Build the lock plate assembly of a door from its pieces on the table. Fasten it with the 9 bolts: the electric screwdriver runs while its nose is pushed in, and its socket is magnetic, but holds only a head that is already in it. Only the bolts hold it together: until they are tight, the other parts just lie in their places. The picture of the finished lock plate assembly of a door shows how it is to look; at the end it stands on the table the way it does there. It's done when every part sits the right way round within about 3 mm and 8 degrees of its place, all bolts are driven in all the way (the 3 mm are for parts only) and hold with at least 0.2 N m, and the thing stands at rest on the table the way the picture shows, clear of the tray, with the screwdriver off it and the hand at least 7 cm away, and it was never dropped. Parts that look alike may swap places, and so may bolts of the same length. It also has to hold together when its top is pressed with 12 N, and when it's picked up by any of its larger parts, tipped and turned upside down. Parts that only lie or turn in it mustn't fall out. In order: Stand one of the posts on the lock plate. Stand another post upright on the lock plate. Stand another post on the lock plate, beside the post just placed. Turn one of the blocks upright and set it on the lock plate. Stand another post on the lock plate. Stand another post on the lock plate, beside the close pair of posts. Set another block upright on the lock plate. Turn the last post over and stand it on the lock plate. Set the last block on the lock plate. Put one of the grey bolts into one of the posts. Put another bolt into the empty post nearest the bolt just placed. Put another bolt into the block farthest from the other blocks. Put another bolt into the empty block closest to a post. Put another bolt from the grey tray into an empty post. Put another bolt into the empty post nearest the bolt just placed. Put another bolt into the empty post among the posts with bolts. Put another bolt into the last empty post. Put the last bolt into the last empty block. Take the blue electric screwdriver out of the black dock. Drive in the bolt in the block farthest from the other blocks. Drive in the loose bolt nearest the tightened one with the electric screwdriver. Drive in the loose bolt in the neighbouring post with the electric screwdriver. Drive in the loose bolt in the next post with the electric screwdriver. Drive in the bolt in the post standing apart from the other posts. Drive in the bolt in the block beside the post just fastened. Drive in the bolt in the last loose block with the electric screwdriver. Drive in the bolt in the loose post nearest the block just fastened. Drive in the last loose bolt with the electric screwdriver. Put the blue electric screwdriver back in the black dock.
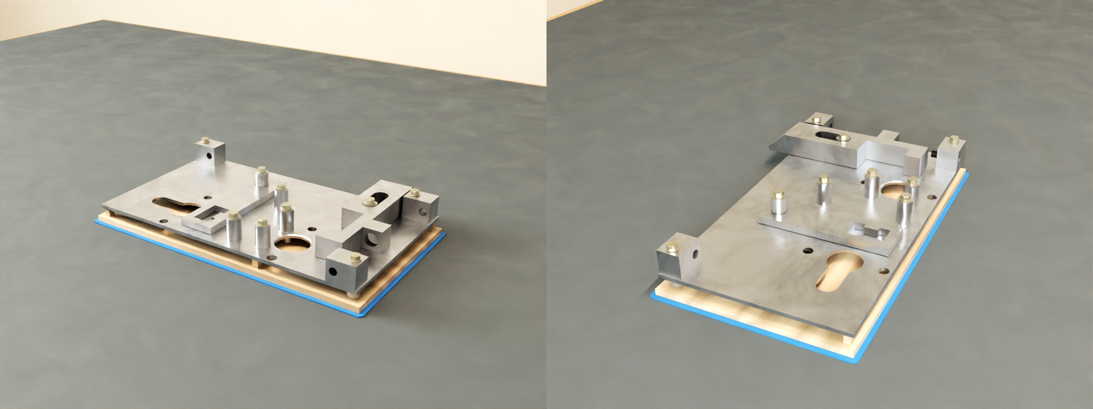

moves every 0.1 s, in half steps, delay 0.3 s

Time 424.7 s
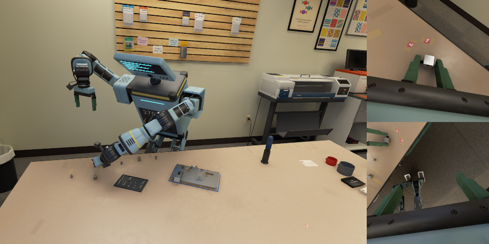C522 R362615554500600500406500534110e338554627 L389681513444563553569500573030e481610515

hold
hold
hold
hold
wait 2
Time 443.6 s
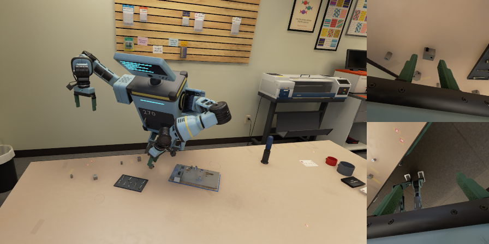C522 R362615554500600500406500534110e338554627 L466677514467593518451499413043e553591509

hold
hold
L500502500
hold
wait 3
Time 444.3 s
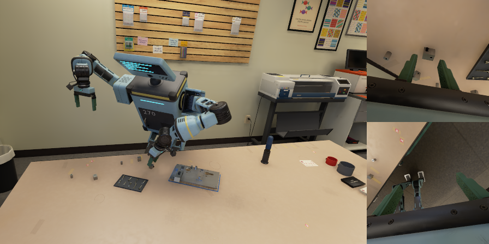C522 R362615554500600500406500534110e338554627 L466677514467593518451499413043e553591509

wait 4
L500500500499500498494
L500504500498500494500
L499508498496500491500
L499512498
L499514498
L500514500
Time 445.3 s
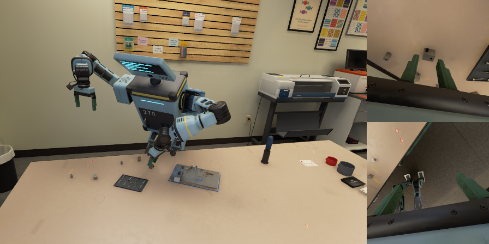C522 R362615554500600500406500534110e338554627 L466678514469594517451500413037e552590508

L498512501e501518497
L498508501
L500506500e506516500
hold
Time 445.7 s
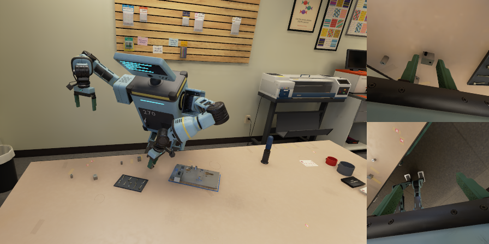C522 R362615554500600500406500534110e338554627 L466680514471594516451500413037e549591507

hold
hold
L501500502502500499480
hold
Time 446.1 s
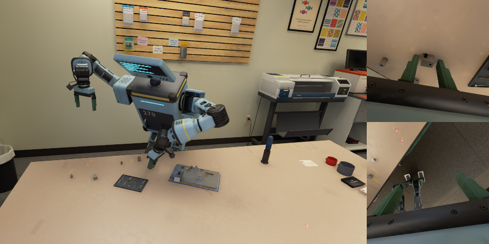C522 R362615554500600500406500535110e338555627 L466681514471594516451500413037e550594507

L500502500500500500500
hold
hold
L500502500500500500492
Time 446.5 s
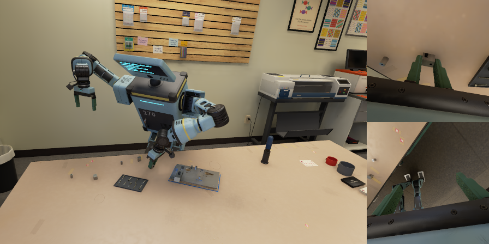C522 R362615554500600500406500535110e338555627 L466681514471594517451501413024e550594507

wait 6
L500500500
L500494500
L500482500
L510466503500506500500
L523454504500518500500
L538458505501532502500
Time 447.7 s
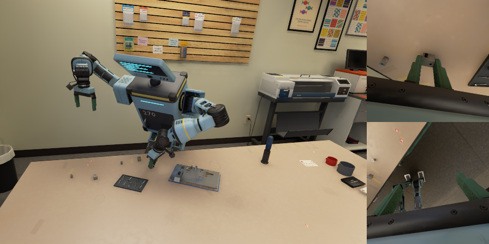C522 R362615554500600500406500535110e338555627 L466681514471594517451500413024e550594507

L550468507501546502500
L554476507503554501500
L556482507503558501500e529498515
L556488507503558501500
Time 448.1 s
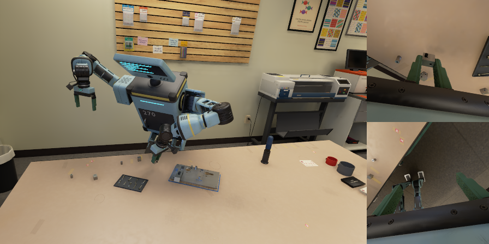C522 R362615554500600500406500534110e338555627 L472672515474594521437500422024e557592510

L554492507503558501500
L555494509502558499500
L556494507502558499500
L555496505502558499500e514498508
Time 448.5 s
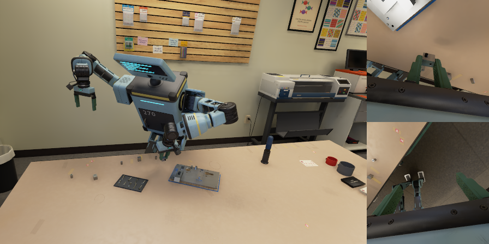C522 R362615554500600500406500534110e338555627 L484668517484594532410500456024e564592514

L555500505503556501500
L552506506503550501500
L546512508502540499500
L534512506499526498500
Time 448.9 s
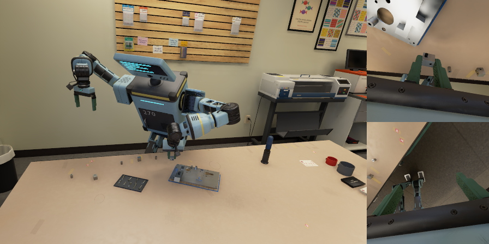C522 R362614554500600500406500534110e338554627 L496667518499593536400500497024e568593516

L521514505500512500500
L511510502500504500500
hold
L500500500
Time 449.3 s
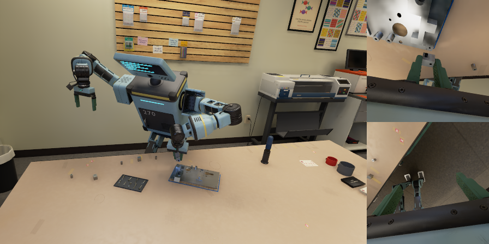C522 R362615554500600500406500534110e338554627 L505670520509593536403500523024e571595517

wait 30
L500502500
L498504501496500500500
L498508501493500498500
L497510499
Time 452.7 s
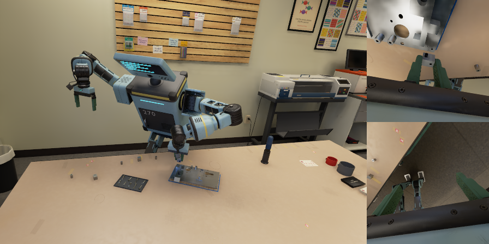C522 R362615554500600500406500534110e338554627 L506671520509593536403500523024e572595518

L500512500
L502512499e497498497
Re500506500 L503510501
L501510502e497500499
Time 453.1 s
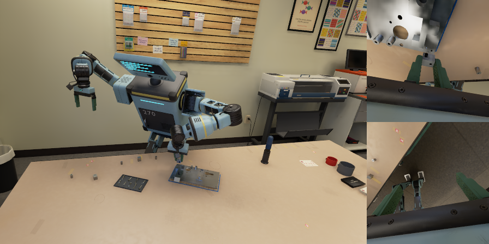C522 R362615554500600500406500534110e338554627 L505672520510594533403502524024e571596518

L501510502
L499504498
L502506499
hold
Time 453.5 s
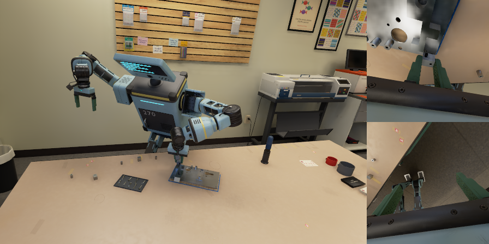C522 R362615554500600500406500535110e338555627 L506675520510594534403502523024e571596517

L500502500
hold
hold
hold
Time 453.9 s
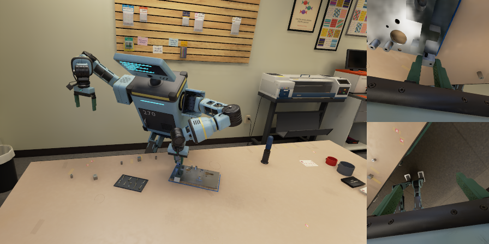C522 R362615554500600500406500535110e338555627 L506676520509594533403501523024e571596517

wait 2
L499500498
L499502498
L499504498
hold
L500502500
L500504500
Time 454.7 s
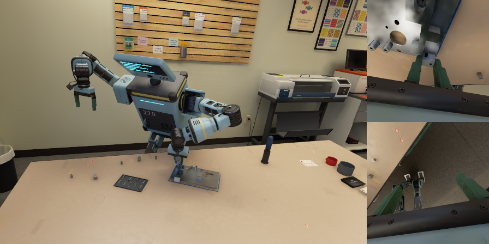C522 R362615554500600500406500534110e338555627 L506676520509594533403501523024e570596517

hold
hold
L500500500
hold
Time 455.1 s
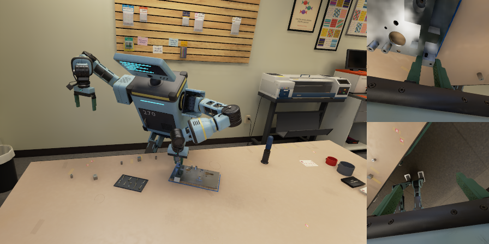C522 R362615554500600500406500534110e338555627 L506677520509594534403501523024e570597517

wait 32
L499500498500500500515
L499500498500500500506
hold
hold
hold
L502490499
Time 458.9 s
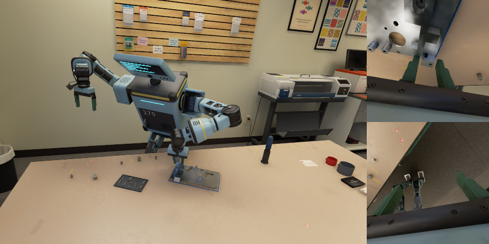C522 R362615554500600500406500534110e338555627 L506677519509594533403501523030e570597517

L500480500
L487466500
L470458501498500501500
L443464502494502502500
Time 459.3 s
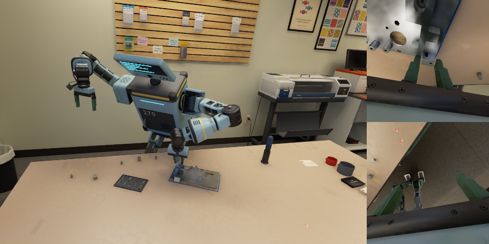C522 R362615554500600500406500534110e338555627 L506676519509594533403501523030e570596517

L418474503490502502500e434474467
Re500500500 L404482502488500502500
L399486499489500504500e412480465
L398492496487500505500
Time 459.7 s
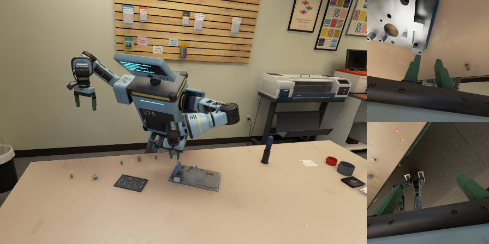C522 R362614554500600500406500535110e338555627 L497668520509595530403501524030e567593515

L402504496489500504500
L401500497487500505500
L399500499487500505500e405490487
Re500504500 L400506501487500505500
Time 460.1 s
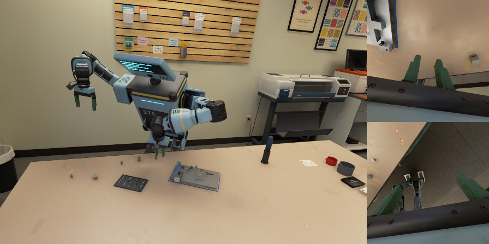C522 R362615554500600500406500534110e338554627 L475666519507597522403501524030e547588507

L399510499487502505500e403498498
L404514500487502505500
L404510495487500505500
L408520498489500504500
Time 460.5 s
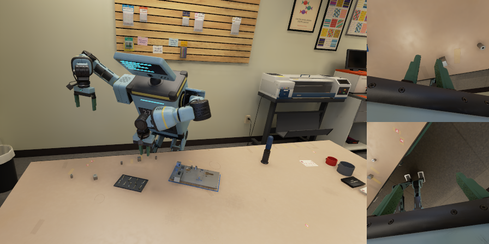C522 R362615554500600500406500535110e338554627 L453667519504599512403501524030e527587504

L412522499489500504500
L427526500491500504500e430514518
Re500504500 L444526500494500502500
L464526496e465516509
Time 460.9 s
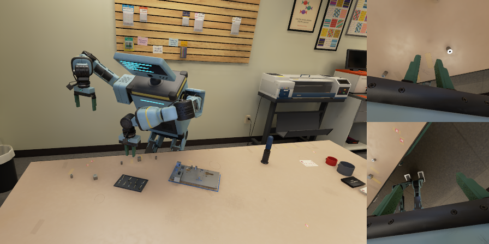C522 R362615554500600500406500535110e338554627 L433670519501600504403500525030e507589505

Re501514502 L484526497
L492506495
hold
hold
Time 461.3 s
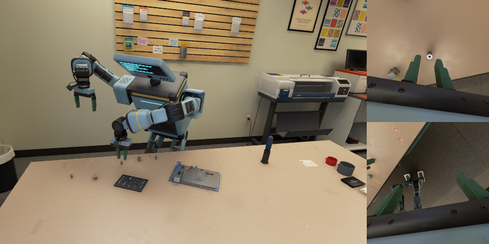C522 R362615554500600500406500535110e338556627 L422676519500600500403500525030e494594508

hold
hold
hold
hold
hold
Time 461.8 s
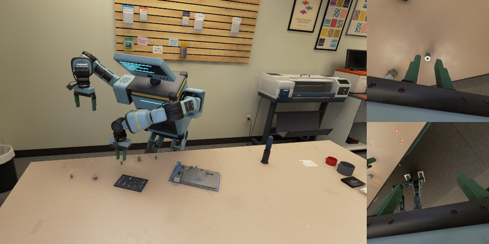C522 R362615554500600500406500534110e338555627 L422676518500600500403500525030e493593509

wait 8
L500500500500500500494
L500502500
L503506501
L503512501
L500514500
L498514501
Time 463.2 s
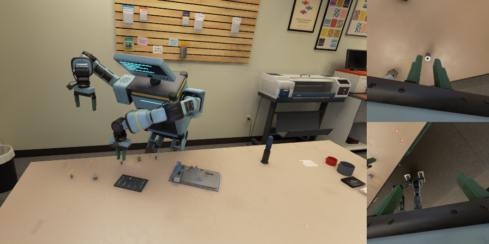C522 R362615554500600500406500535110e338555627 L422676518500600500403500525024e493593509

L500512500
L499508498
L499504498
L500502500
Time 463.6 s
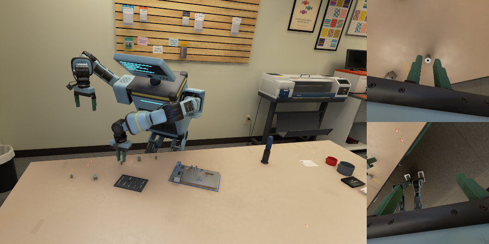C522 R362615554500600500406500534110e338555627 L422679519500600500403500525024e493595509

L501502502500500500483
hold
hold
hold
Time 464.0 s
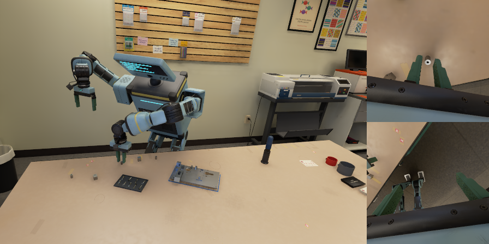C522 R362615554500600500406500534110e338555627 L422680518500600500403500525024e493596509

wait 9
L500496500
L500486500
L506472500
L522458496
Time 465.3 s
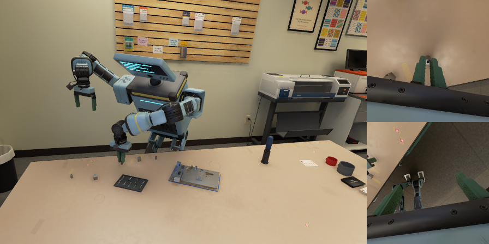C522 R362615554500600500406500534110e338555627 L422680519500600500403500525011e493596509

L541452489501500502500
L563456480502500506500
L583464475503500507500
L595472473503500507500
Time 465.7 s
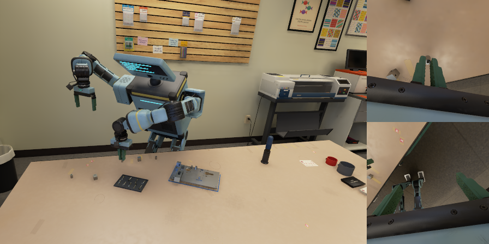C522 R362615554500600500406500534110e338555627 L424675518500600500403500525011e495592508

L597478474502500506500
L599482473502500506500e614488502
L598486472502500506500
L598488472503498507500
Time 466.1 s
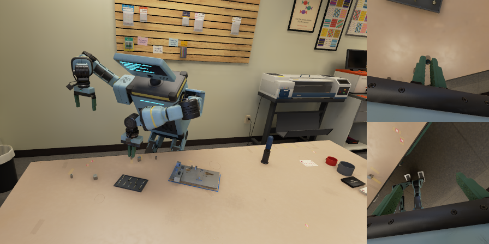C522 R362615554500600500406500534110e338555627 L440667513494600501403494525011e516587504

L598492472501498508500e617506527
L601496473501500508500
L600498477502500506500
L599502478502500506500e603520547
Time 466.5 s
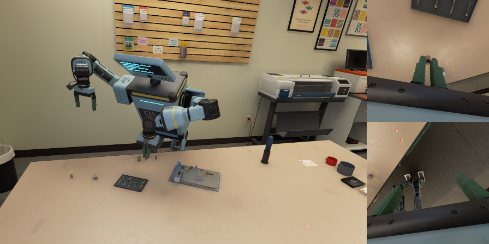C522 R362615554500600500406500534110e338555627 L462663507489599502404489524011e542587506

L599508478502500506500
L598514476503500507500
L592518478502498506500
L575518478500498504500
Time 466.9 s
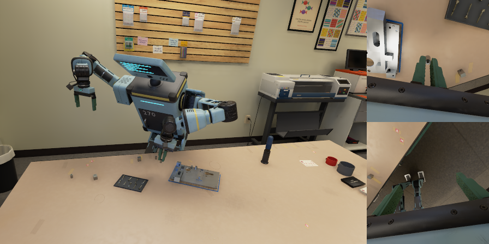C522 R362614554500600500406500535110e338555627 L483663502483599503404483524011e566590515

L556522483501500502500
L534522489
L519518495
hold
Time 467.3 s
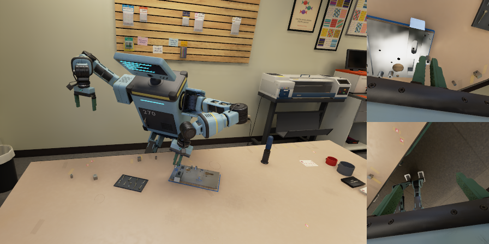C522 R362615554500600500406500534110e338554627 L503666497479598504405478523011e583596527

hold
hold
hold
hold
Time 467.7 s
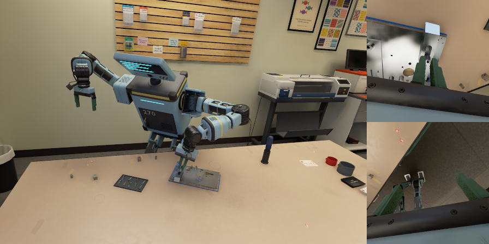C522 R362615554500600500406500535110e338554627 L508670496478598505405478523011e585599530

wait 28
L500502500
L499506498501500502500
L499508496
L499506498
L500504500
hold
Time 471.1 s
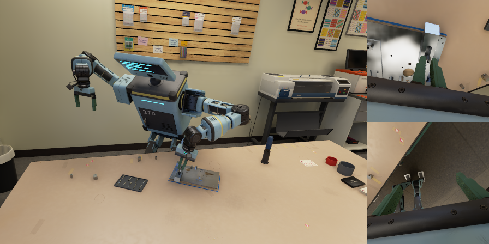C522 R362615554500600500406500534110e338554627 L508670496478597505405477523011e585599530

hold
L502500499
L502502499
L502502499
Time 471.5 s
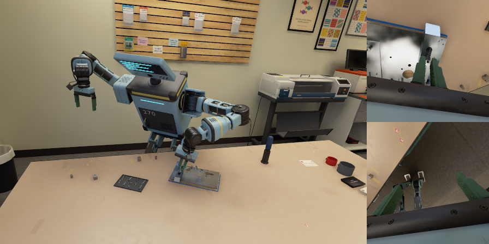C522 R362615554500600500406500534110e338554627 L508671496478597505405477523011e585599529

L502502499501500497500
L502502499499500492500e490488491
Re500504500 L500502500497500486500
L498504501496500484500e480486480
